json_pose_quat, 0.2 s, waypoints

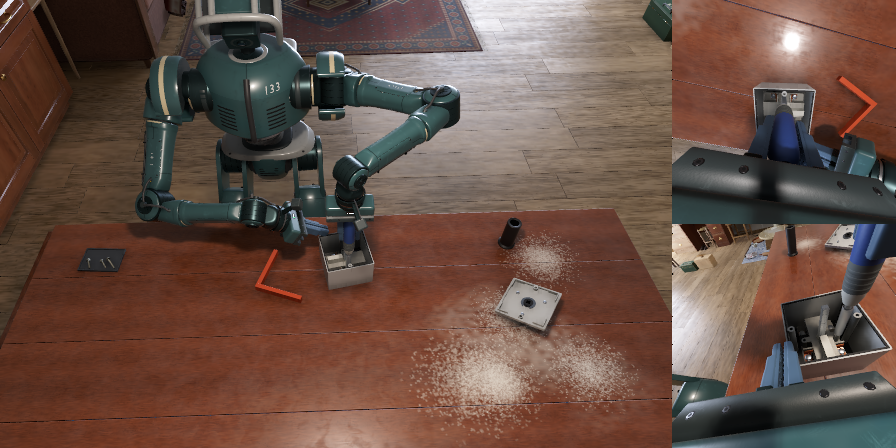R 342 176 99, -15 82 -55, 98 18 1, 3. L 429 241 187, 1 0 -100, -1 -100 0, 29. Base. Camera 1176 187 1121, -64 2 -77, 4 100 -1
{"right": {"position": [0.342, 0.176, 0.099], "rotation": [0.360, -0.560, -0.680, -0.306], "gripper": 0.003}, "left": {"position": [0.429, 0.241, 0.187], "rotation": [0.001, 1.000, -0.006, 0.003], "gripper": 0.029}, "base": [0.000, 0.000, 0.000]}

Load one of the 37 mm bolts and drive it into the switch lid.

{"right": {"position": [0.342, 0.175, 0.088], "rotation": [0.354, -0.567, -0.684, -0.294], "gripper": 0.007}, "left": {"position": [0.430, 0.242, 0.182], "rotation": [0.003, 1.000, -0.007, 0.002], "gripper": 0.000}}
